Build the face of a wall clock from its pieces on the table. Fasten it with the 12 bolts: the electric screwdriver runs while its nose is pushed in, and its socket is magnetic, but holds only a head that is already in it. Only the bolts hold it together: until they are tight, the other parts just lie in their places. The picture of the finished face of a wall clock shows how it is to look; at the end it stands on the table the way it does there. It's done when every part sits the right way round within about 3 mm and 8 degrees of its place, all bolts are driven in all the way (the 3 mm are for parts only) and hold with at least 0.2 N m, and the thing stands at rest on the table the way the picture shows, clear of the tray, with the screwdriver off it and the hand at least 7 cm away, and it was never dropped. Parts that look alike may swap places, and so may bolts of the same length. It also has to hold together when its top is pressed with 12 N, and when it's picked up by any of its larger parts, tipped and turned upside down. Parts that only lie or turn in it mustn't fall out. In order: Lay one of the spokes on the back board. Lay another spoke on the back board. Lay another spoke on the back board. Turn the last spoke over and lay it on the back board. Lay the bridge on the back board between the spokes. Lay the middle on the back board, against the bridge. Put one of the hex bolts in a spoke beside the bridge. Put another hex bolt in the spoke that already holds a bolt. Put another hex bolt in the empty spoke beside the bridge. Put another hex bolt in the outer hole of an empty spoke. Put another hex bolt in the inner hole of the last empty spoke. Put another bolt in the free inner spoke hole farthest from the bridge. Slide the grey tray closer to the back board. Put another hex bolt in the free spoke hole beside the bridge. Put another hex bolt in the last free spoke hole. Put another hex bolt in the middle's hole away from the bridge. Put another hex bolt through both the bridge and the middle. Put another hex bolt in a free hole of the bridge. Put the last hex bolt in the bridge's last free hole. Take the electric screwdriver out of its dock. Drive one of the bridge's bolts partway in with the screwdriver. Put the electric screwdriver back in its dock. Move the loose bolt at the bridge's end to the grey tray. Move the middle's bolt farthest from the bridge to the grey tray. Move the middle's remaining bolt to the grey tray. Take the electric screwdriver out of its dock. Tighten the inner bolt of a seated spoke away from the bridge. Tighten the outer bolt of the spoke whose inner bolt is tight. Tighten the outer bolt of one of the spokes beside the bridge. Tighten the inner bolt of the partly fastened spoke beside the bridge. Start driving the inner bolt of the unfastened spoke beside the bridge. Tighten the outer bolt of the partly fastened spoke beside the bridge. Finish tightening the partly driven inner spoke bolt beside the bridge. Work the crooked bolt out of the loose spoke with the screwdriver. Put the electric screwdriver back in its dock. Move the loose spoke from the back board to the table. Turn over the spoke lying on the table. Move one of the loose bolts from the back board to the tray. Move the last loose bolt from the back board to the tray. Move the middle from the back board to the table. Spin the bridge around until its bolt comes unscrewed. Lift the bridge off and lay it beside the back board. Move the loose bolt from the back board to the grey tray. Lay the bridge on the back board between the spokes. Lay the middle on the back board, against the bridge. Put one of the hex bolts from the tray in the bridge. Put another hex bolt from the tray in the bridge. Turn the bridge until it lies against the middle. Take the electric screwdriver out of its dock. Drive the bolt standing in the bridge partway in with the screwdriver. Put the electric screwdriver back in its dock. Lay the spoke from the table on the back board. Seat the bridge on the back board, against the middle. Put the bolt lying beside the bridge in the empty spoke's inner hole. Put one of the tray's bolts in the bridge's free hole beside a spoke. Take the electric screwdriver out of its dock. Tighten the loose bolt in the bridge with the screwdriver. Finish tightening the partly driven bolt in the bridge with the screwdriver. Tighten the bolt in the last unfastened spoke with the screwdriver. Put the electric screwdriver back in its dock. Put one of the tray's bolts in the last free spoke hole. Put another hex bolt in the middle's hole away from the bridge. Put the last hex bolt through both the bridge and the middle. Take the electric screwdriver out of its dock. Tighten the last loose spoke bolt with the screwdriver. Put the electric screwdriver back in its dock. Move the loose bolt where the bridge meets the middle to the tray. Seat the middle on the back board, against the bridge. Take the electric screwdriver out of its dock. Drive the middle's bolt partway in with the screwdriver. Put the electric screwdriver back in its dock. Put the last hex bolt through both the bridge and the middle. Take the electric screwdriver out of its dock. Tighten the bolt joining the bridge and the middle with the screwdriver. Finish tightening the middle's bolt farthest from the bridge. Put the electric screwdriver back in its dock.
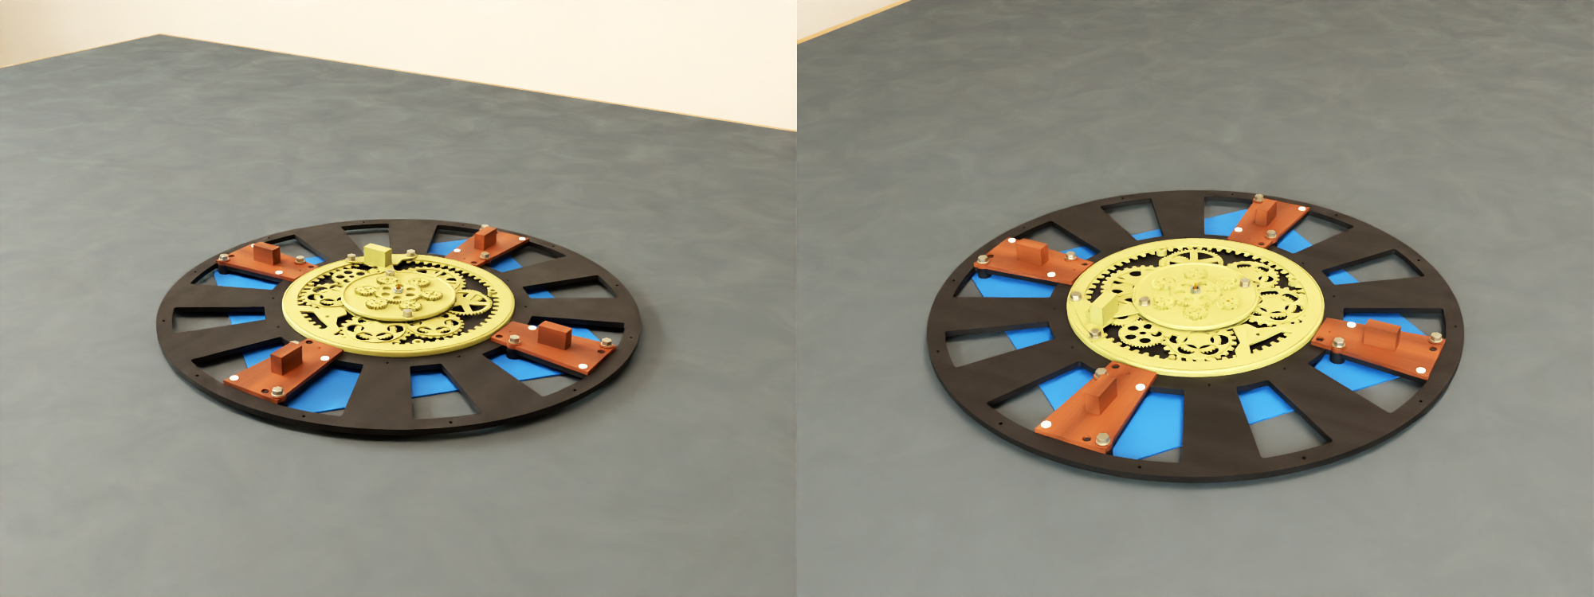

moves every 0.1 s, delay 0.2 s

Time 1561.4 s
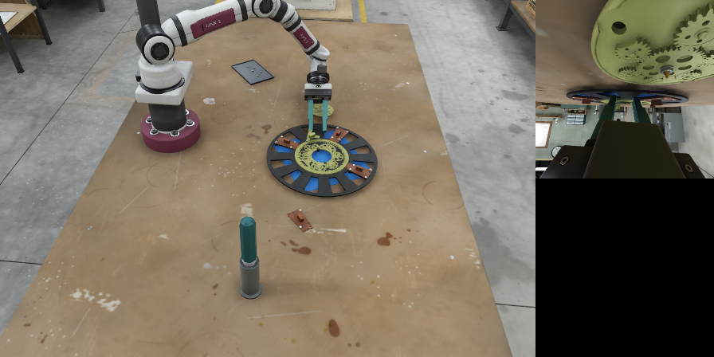C543 R541695510498554416600495494029

R496505496501500498500
R497504496501500498500
R498504497501500497500
R498503497500500496500
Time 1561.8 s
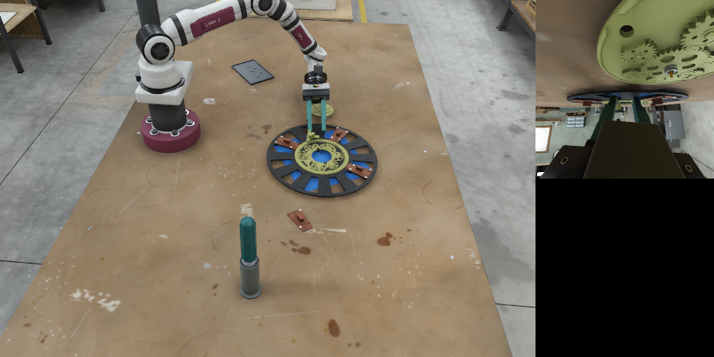C543 R540695510501554416599490495029

R499502498500500496500
R499501499501500497500
R499500499501500498500
R499500500500500499500
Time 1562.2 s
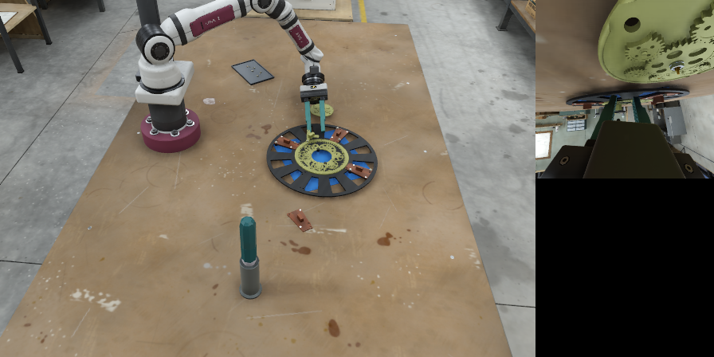C543 R540695509505553415598483495029

R500500502
R500499504
R500499505
R500499505
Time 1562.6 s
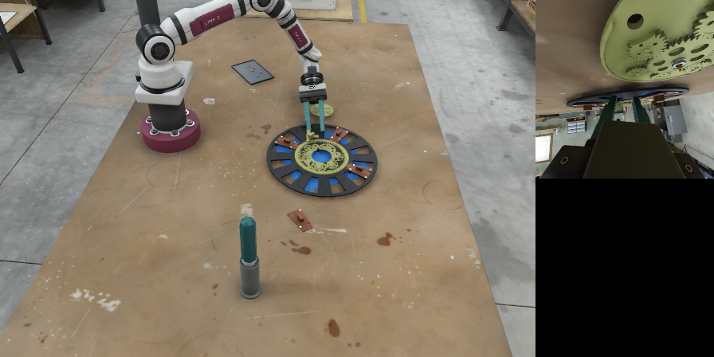C543 R539695509506553416598481495029

R500500504
R500499504
R500498503
R500496502
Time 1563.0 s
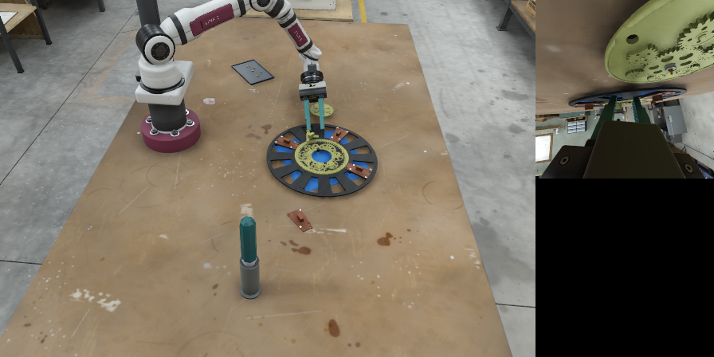C543 R539695511506554416598481495029

R500493502
R500490501
R500488500
R500488500
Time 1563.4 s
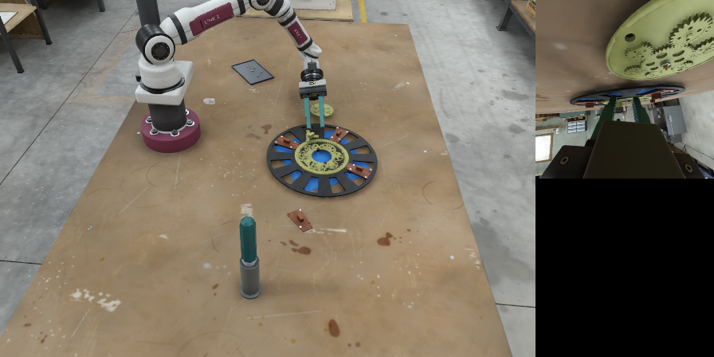C543 R539693512506554416598481495029

R500489500
R500492500
hold
R500499500
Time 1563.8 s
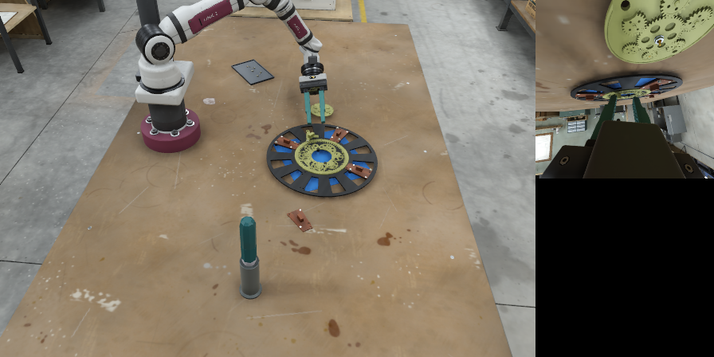C543 R539688512506554416598481495029

hold
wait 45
R500499500
R500496500501500499500
R500493499502502498500
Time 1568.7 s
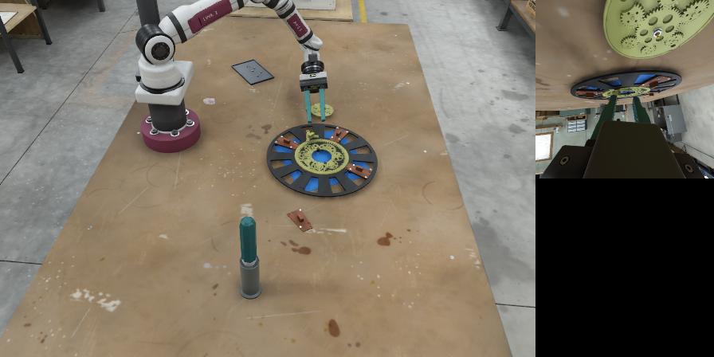C543 R539687512506554416598481495029

R500492497505505493500
R500493495510509488494
R500497492515514483500
R500500491518518480500
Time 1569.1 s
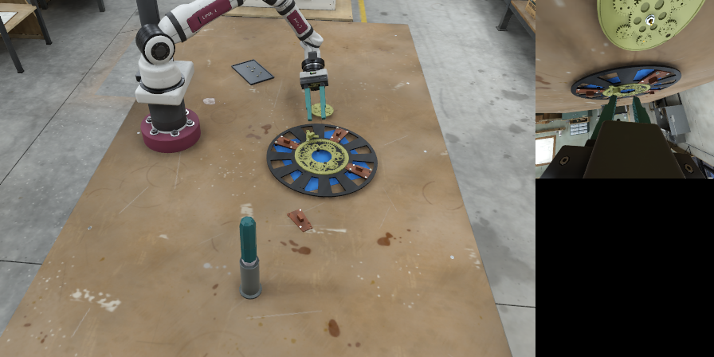C543 R539685512505555417597479492029

R499502490519520480500
R498502490519522481492
R498503490520524482500
R499503491520525484500
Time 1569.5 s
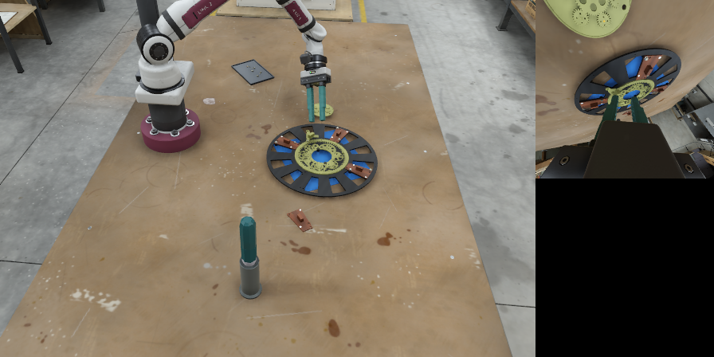C543 R539684508505574432582459461023

R499502491520526486500
R499502491520527488494
R498502491519527490500
R499501492519528491500
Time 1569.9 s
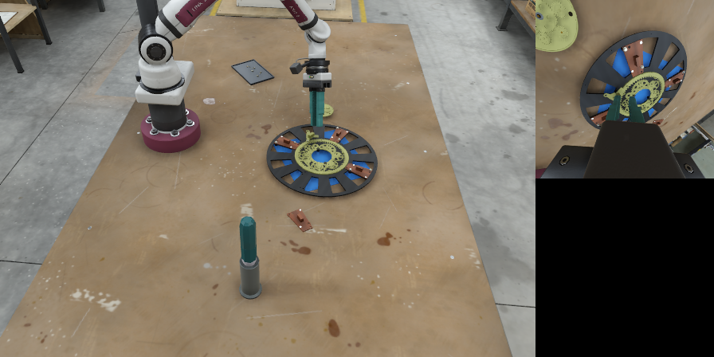C543 R539685503504589455551459424015

R499500492519529493500
R499500492518528495493
R499502492516524498500
R500505494513520499500
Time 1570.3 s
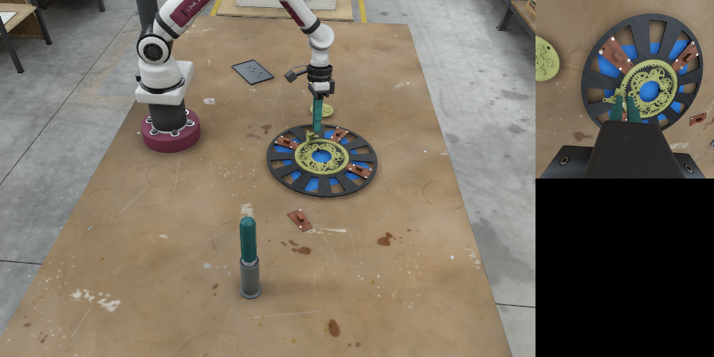C543 R538685499503598480510480403008

R500506497508512500500
R500505499504505500500
hold
hold
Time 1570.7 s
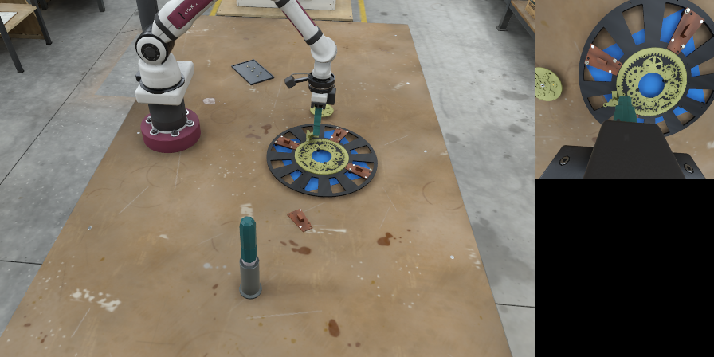C543 R537687496502600497483497402000

hold
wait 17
R500501500500501500500
R499502499
R499504499
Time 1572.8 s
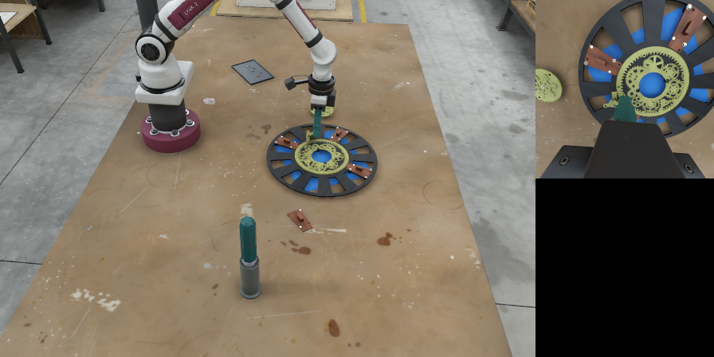C543 R537688496502600499481499402000

R500505500
R500505500
R500505500
R499505500
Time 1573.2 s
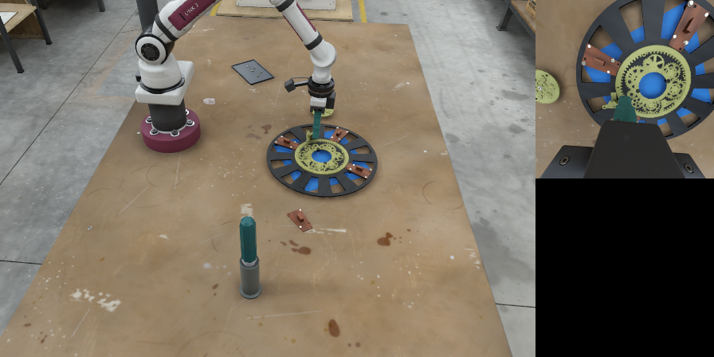C543 R537689496501600499480499402000

R500504500
R500503500
R500502500
hold
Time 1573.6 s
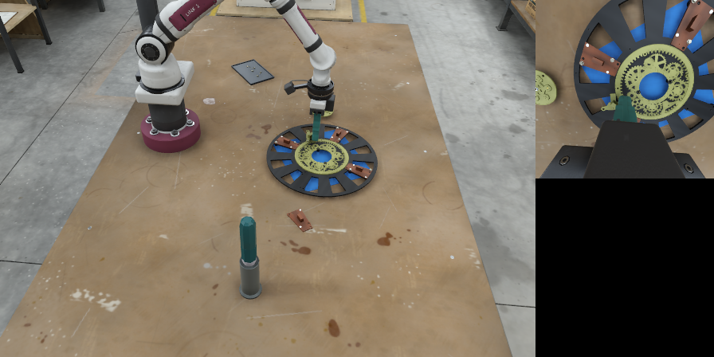C543 R537691496501600499480499402000

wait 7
R500500501
R500500503499500500500
R500500505
R500499506
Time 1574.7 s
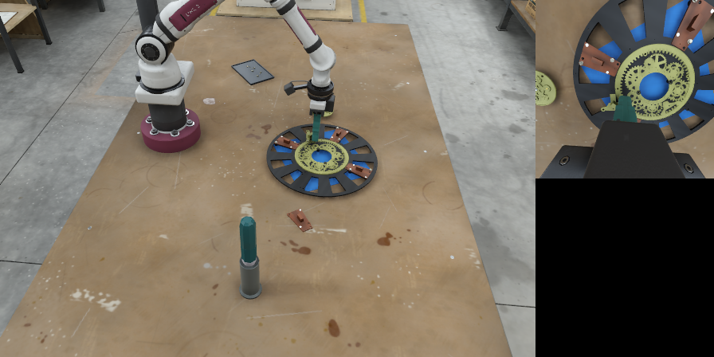C543 R537692496502600499480499402000

R499499506
R498500505
R497500505
R496500505
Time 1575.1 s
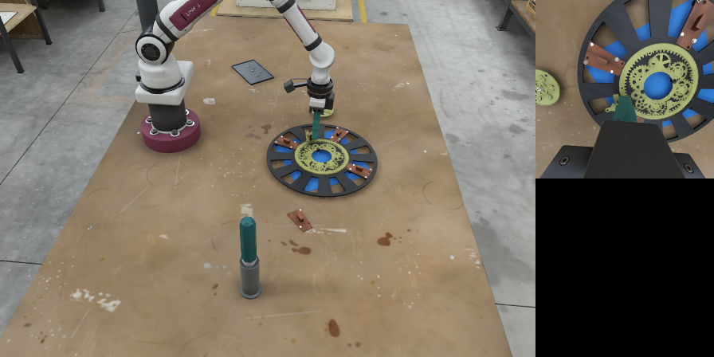C543 R537692498502600498480499402000

R496500505
R496500504
R495500503
R494500503
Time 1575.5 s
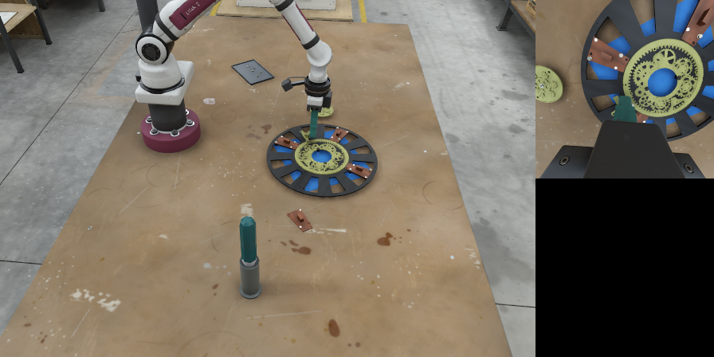C543 R535692500502600498480499402000

R495500503
R495500502
R494500501
R493500500
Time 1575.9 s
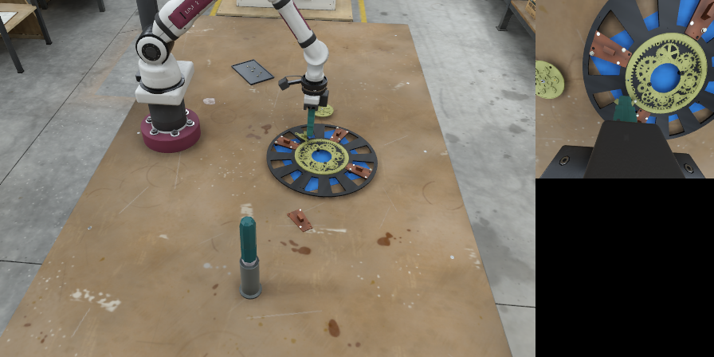C543 R533692502502600498480499402000

R494500499
R494500499
R494500499
R494500498
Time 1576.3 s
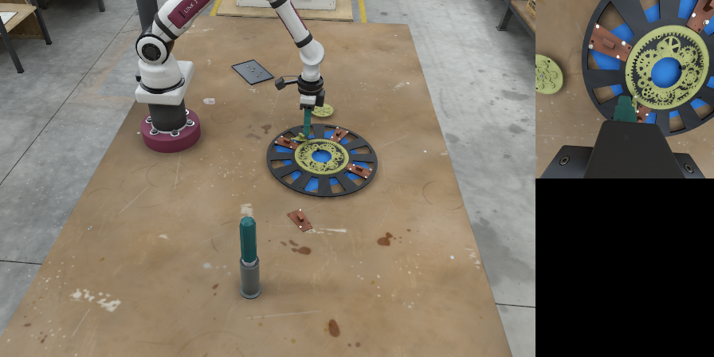C543 R531692502502600498480499402000

R495500497
R496500496
R496500496
R496500496
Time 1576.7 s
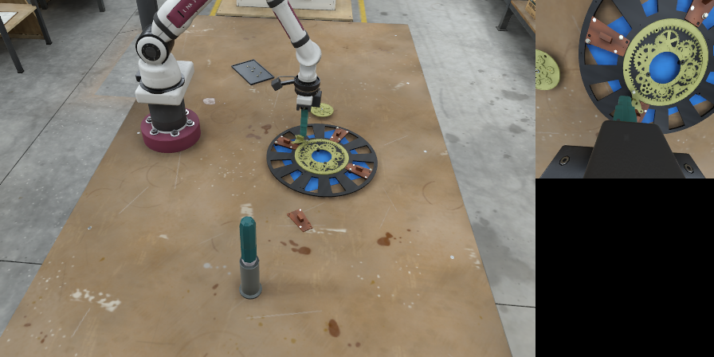C543 R528692501502600498480499402000

R496500495
R497500494
R498500494
R498500495
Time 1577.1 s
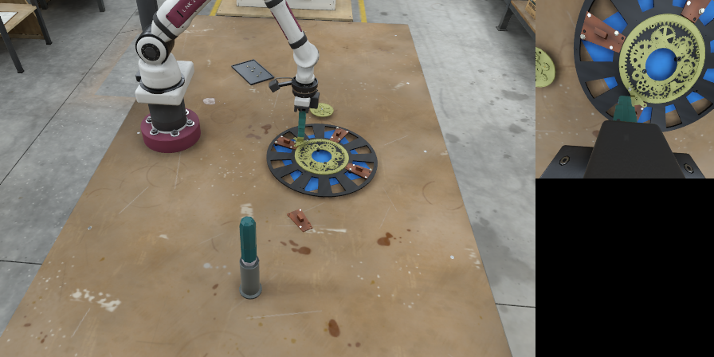C543 R527692499502600498480499402000

R499500494
R500500494
R501500494
R501500494
